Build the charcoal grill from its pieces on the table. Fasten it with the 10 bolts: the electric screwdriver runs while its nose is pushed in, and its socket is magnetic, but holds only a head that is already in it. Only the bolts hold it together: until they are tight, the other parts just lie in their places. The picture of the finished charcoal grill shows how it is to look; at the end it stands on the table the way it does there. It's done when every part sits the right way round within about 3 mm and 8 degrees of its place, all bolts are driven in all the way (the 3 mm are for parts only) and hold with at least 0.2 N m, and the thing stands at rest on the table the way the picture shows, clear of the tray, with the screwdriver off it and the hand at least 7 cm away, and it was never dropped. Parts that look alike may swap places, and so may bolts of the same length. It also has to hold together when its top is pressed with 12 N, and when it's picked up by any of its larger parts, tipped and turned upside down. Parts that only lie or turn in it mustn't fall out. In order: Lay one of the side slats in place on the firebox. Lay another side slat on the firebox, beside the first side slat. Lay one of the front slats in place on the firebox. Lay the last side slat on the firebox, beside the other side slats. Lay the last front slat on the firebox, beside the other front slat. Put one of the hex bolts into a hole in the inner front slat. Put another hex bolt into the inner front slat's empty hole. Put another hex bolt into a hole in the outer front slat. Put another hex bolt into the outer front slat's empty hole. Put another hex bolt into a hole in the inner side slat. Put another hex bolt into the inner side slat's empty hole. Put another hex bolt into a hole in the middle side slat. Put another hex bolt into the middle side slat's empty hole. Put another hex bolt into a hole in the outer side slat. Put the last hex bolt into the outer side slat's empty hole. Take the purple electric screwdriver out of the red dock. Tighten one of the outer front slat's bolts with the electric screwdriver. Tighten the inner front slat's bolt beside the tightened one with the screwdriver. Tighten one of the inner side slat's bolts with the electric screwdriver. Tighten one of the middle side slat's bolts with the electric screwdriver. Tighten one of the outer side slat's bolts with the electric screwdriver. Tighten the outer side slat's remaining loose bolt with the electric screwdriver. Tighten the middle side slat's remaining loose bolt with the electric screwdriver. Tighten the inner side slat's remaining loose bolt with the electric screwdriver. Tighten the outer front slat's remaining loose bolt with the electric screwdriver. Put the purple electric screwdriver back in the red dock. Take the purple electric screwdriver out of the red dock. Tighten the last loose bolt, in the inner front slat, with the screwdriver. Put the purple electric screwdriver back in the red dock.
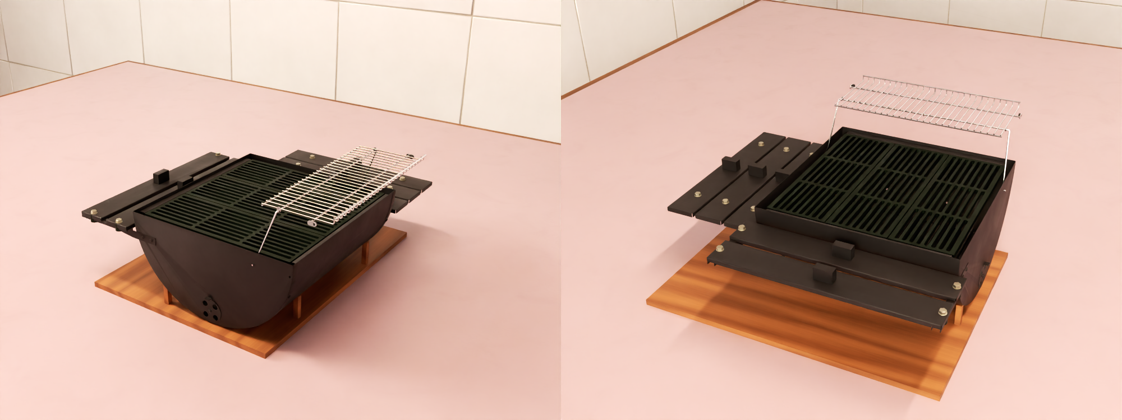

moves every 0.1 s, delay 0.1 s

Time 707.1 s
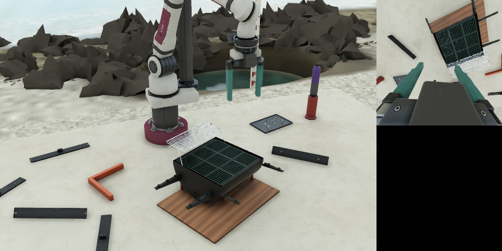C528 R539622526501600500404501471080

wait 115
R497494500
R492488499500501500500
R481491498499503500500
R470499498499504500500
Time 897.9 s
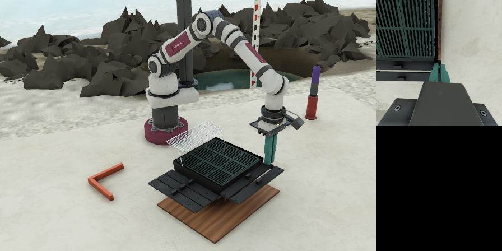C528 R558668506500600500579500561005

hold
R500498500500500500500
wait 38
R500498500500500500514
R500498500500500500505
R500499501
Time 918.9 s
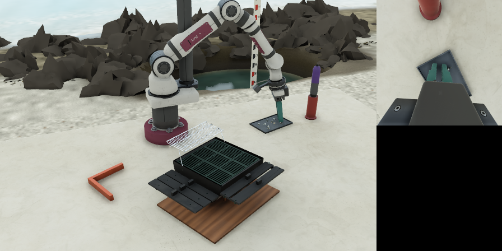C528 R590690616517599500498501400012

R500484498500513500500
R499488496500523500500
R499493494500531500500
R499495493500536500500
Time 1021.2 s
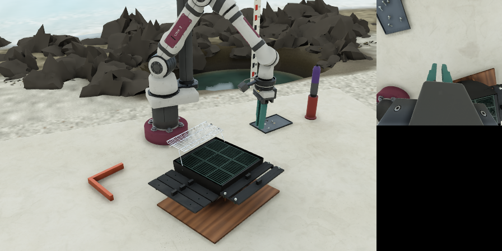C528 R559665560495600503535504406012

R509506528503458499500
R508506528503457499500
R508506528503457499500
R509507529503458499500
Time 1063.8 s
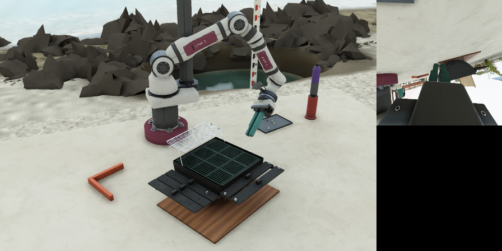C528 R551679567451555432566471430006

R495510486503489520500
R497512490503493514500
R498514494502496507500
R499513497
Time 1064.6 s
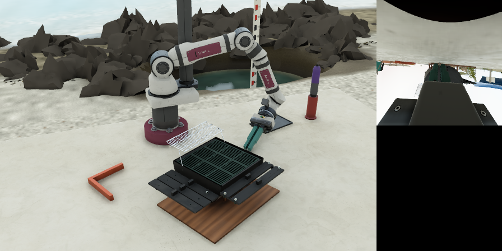C528 R549688559448542426582500442006

R500502500
hold
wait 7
R500502500500500500508
hold
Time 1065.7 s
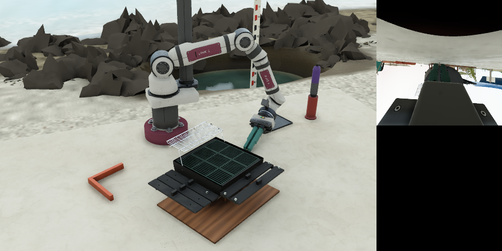C528 R549688560448542426582500442006

hold
hold
R500496500501501499500
R501489501501502497500
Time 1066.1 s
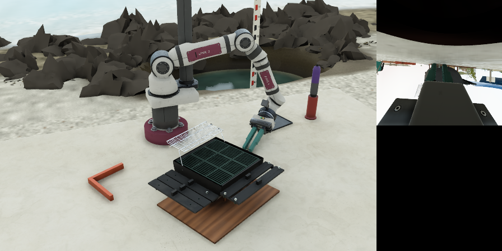C528 R549689560448542426582500442014

R502487502500506493500
R501490502500513487500
R500493501501519482500
R500494500501523478500
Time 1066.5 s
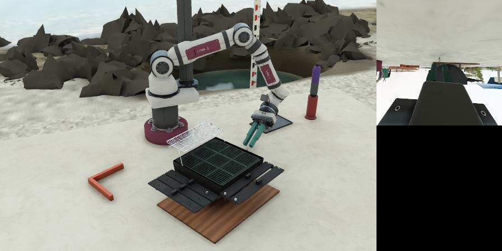C528 R549684560445549432575491434014

R500495499500526477500
R500495499499529477500
R500496500498530477500
R500497500498531478500
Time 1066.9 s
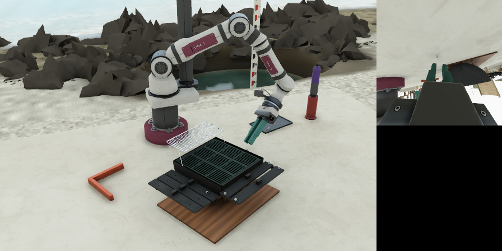C528 R549682560444569454537471412014

R500497500497532479500
R500497500497533480500
R499498500497533480500
R500499500497534481500
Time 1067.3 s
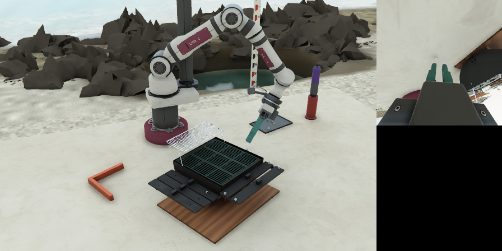C528 R549681560452584476482464409014

R500499500497535482500
R500499500497535483500
R500499501497535484500
R500499500498534485500
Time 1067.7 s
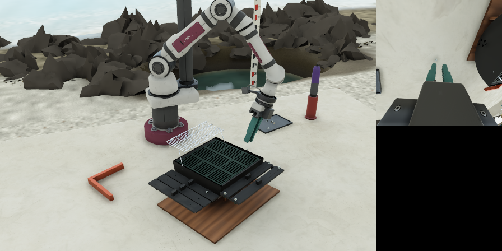C528 R549680560469595492430472435014

R500500500498531487500
R500501500498528489500
R500501500499525490500
R500501499499522491500
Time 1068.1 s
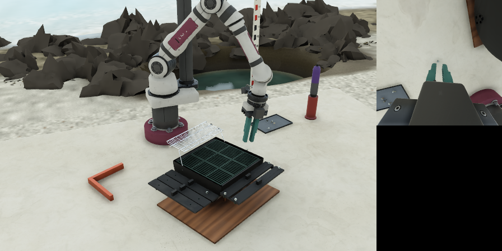C528 R549681560488599499404488477014

R500502500499518493500
R499503500499514495500
R499503500500510496500
hold
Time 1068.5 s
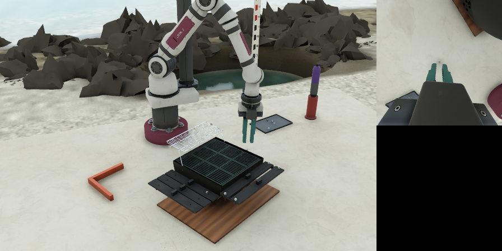C528 R549681560499600500400499505014

hold
hold
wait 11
R500501500
R500506500
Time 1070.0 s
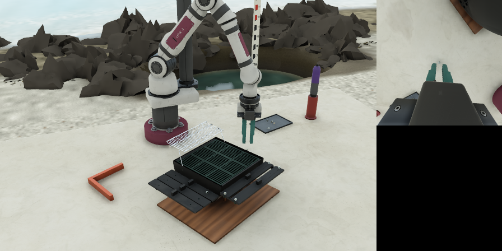C528 R549682560501600500400501509014

R500510501
R501511501
R501510500
R500508500
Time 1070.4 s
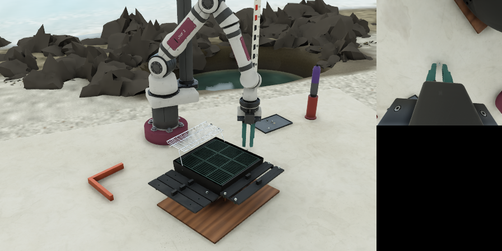C528 R549686560500600500400500509014

R500505500
R500503500
R500502500
hold
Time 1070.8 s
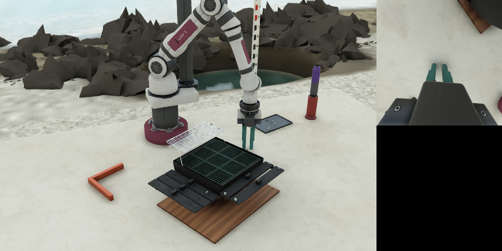C528 R549688560501600500400501509014

R499501500
hold
R500501500
R501500500500500500497
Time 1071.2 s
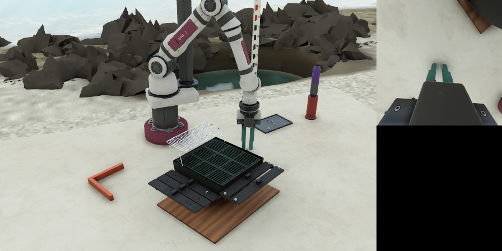C528 R549689560501600500400501509014

hold
R500500500500500500497
hold
R500500500500500500497
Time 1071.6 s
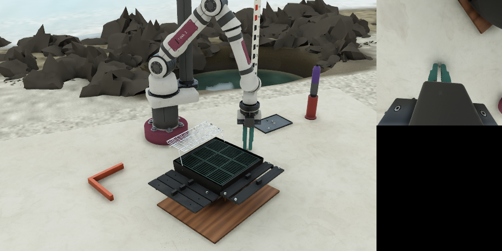C528 R549689560501600500400501509008

hold
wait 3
R500501500500500500507
R499502500
hold
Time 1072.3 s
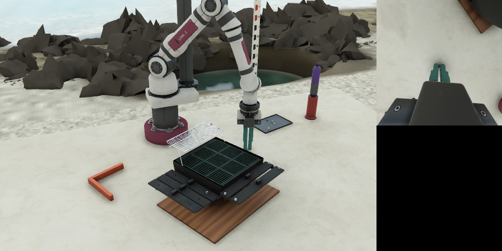C528 R549689560501600500400501509005

R500502500
R500502500
hold
hold
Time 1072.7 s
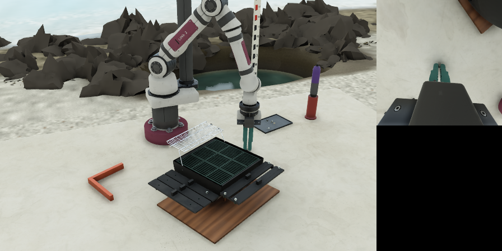C528 R549689560501600500400501509005

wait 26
R500501500500500500504
R500496500500498501500
R500488500500496501500
R498479498501490502500
R495474494502483504500
R491471486503478504500
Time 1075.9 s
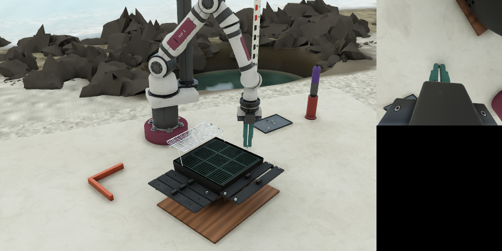C528 R549684560499600500400499501005

R488469477503475504500
R485468472503474503500
R484468469502474501500
R484469468501473500500
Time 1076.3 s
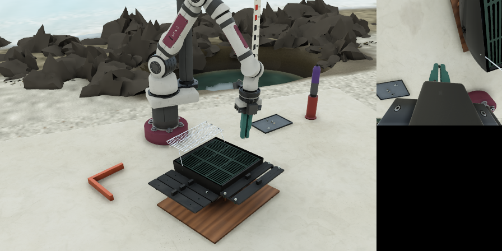C528 R544670551495600504406496466005

R483471468500473499500
R482473467500472498500
R481475467500471499500
R478478467499471500500
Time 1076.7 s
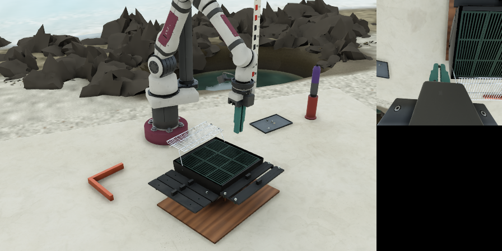C528 R536657537496600504428500431005

R475482467499471500500
R472488467500471500500
R470493468500470500500
R468496468499469501500
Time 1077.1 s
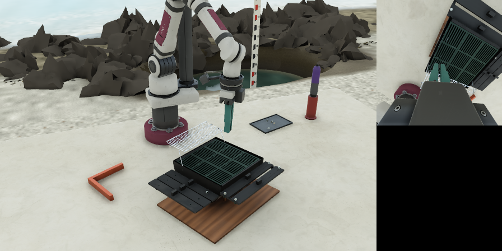C528 R526650523497600503464502407005

R467499467499469501500
R467500466499470501500
R467501465497472501500
R467501464496472501500
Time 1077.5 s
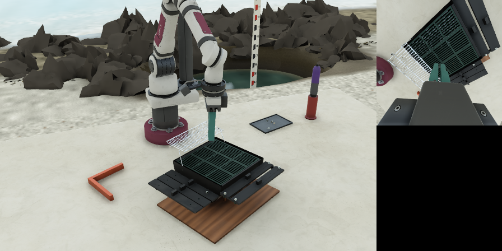C528 R512648509497600501509502400005

R466501464495472501500
R465504471496473500500
R463508481498473500500
R469515494501474499500
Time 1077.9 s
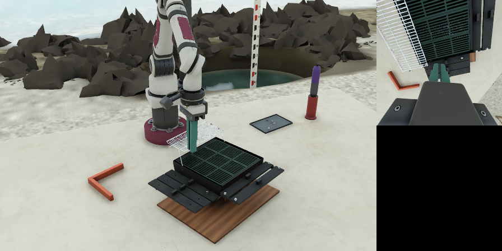C528 R498649495498600495549497413005

R478523507504475499500
R487527511505477499500
R494526509503480500500
R498522506501482501500
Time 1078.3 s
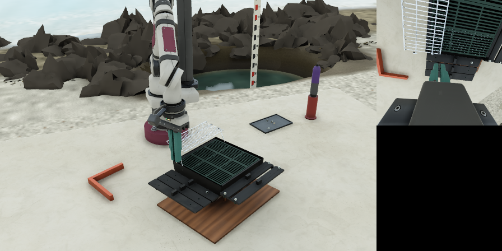C528 R488658496501600500577499437005

R499518503500484501500
R500515502500489501500
R500512501
R500507500499499500500
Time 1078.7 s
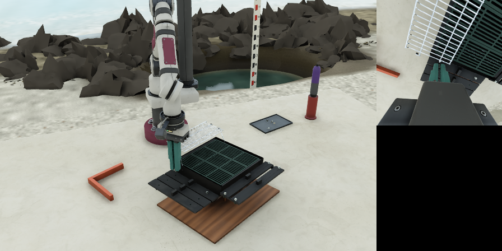C528 R487667498500600501590501456005

hold
hold
hold
hold
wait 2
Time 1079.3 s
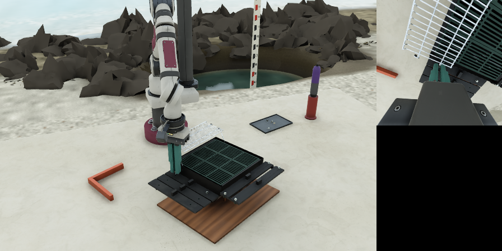C528 R487669498500600500590500457005

hold
R500501500500498500490
R500502499500494500500
R499502500500492500500
R499502500500491500500
R500502500500491500500
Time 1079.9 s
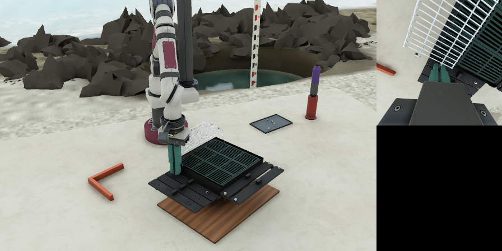C528 R487669497500600500593500464005

R500503501500492500500
R500503501500495500500
R500502500
R500502499
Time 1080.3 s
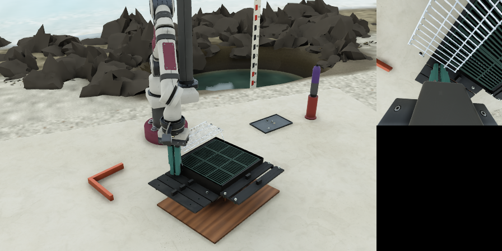C528 R487671498500600500597500474005

R500502499
hold
R500502501
hold
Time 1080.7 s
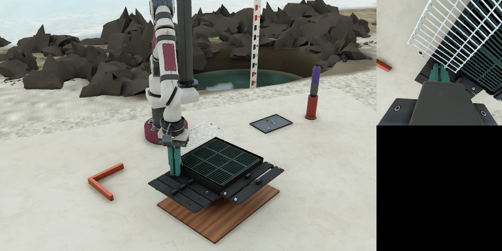C528 R487671498500600500597500475005

R499501500
hold
R501501500
hold
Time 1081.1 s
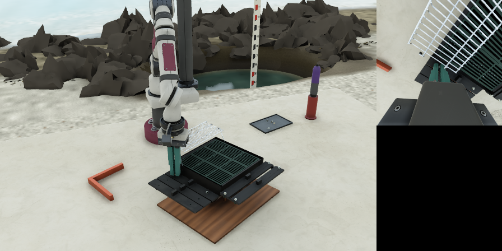C528 R487671498500600500597500475005

hold
R500501500
hold
hold
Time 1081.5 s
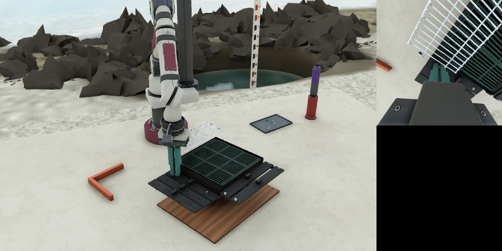C528 R487671498499600500597500475005

hold
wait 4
R500501500500510500500
R500501500500531500500
R500501500500547500500
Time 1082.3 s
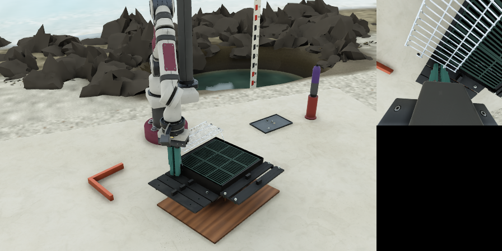C528 R487671498500600500593500463005

R500501500500553500500
R500502500500554500500
R500502500500554500500
R500502500500554500500
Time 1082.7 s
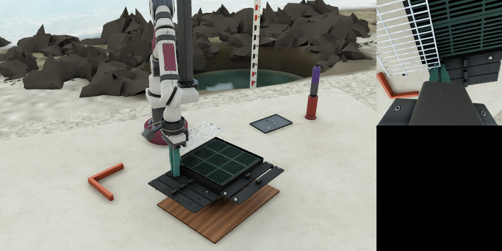C528 R487671498500600500539500408005

R500502500500554500500
R500502500500554500500
R500501500500554500500
R500501500500554500500
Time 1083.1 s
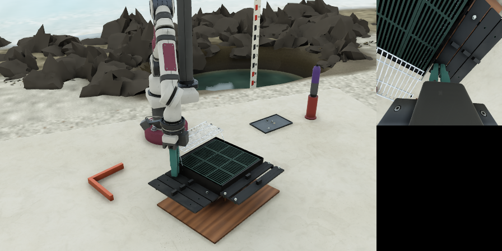C528 R487671498500600500460500408005

R500501500500554500500
R500501499500554500500
R500501499500554500500
R500501500500554500500
